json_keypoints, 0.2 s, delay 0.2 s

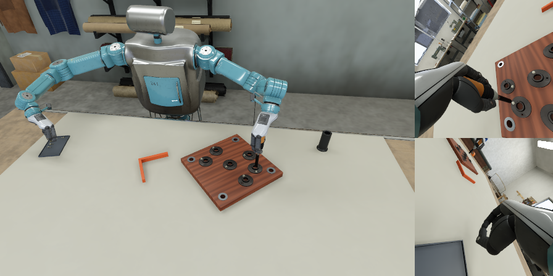R 616 -381 836, 30 16 -94, 42 86 28, 0, tips 18 40 106, 19 54 107, 7 45 64. L 622 525 921, 4 8 -100, -94 35 -1, 21, tips 16 -22 125, 25 -59 126, 6 -56 126. Base. Camera 1351 481 1550, -76 -16 -63, -18 98 -3
{"right": {"points": [580.6, -400.8, 948.7, 612.0, -389.8, 833.0, 620.4, -372.6, 838.6], "thumb": [18.1, 39.6, 105.7], "index": [19.0, 53.7, 107.0], "middle": [6.8, 44.9, 63.8]}, "left": {"points": [617.0, 514.9, 1040.8, 603.3, 532.0, 921.1, 641.5, 518.0, 921.6], "thumb": [16.1, -21.9, 124.9], "index": [25.0, -59.5, 126.0], "middle": [6.3, -55.7, 125.7]}, "base": [0.0, 0.0, 0.000]}

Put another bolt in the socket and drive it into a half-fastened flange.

{"right": {"points": [548.8, -331.1, 958.6, 604.6, -298.6, 856.9, 604.2, -280.0, 864.7], "thumb": [18.1, 41.5, 105.3], "index": [19.3, 50.6, 105.0], "middle": [6.8, 44.9, 63.9]}, "left": {"points": [614.9, 461.9, 1077.8, 608.3, 474.7, 958.0, 631.7, 465.4, 958.4], "thumb": [17.4, -35.1, 121.5], "index": [22.7, -48.5, 122.0], "middle": [6.2, -52.7, 124.5]}, "base": [0.1, 0.0, 0.000]}
